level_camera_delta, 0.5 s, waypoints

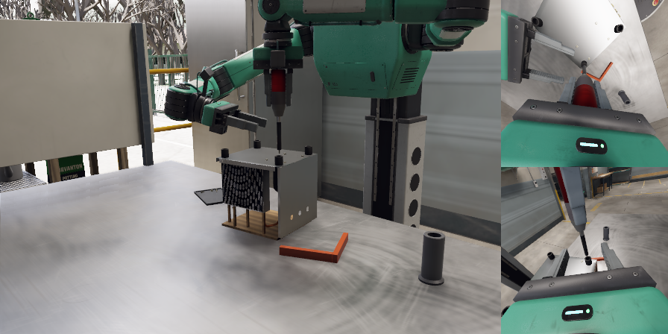R 12 156 1064, 92 24 -31, -31 0 -95, 64. L 63 100 1050, 0 100 0, 100 0 -7, 34. Camera 438, -1 24 97, 100 3 0

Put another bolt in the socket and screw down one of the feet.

R500498499 L498497499500500500490
